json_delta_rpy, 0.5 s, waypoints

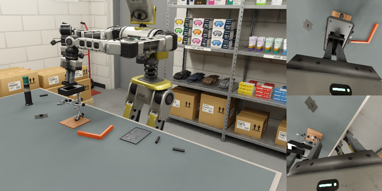R 431 -222 274, 0 0 -100, -64 -76 0, 84. L 527 -30 235, 13 -6 -99, -22 97 -9, 14. Base. Camera 1102 1120 595, -65 -68 -33, -73 69 2

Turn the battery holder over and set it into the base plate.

{"right": {"position": {"x": 0.0, "y": -0.2, "z": -0.1}}, "left": {"position": {"x": 0.4, "y": -0.2, "z": -7.8}, "rotation": {"roll": -0.6, "pitch": -1.0, "yaw": 0.1}, "grip": 0.08}}
